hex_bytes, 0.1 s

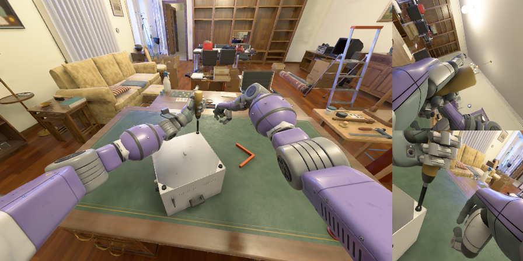R 115 375 539, -21 98 2, -57 -14 81, 2, tips 18 35 106, 18 59 108, 6 44 74, -10 41 66. L 60 245 515, 93 -37 -3, -3 2 -100, 0, tips 66 -95 79, 21 -31 78, 5 -27 63, -11 -27 54. Base. Head 7 39. Camera 622, 0 62 78, 100 0 0

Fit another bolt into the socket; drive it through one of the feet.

800800800800800800FCE800800800800800800800800800800800800800800800800800800FFF800800800800800800800800800800800800800800800800800
